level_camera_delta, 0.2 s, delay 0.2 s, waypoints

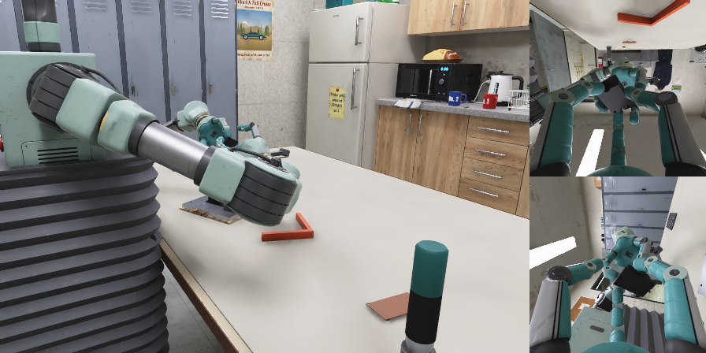R -79 196 1066, -49 -23 84, -52 85 -7, 53, tips 0 -32 147, 29 17 146, -32 19 146. L -106 219 1083, 47 25 -85, 70 47 53, 38, tips 0 19 146, 27 -14 146, -28 -15 146. Base. Camera 421, 0 27 96, 100 -1 0

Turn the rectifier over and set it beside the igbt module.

R516506472501501500497t500500500i500501500m504497500 L500501500502501498485t500492497i489505496m511505497 B500499500
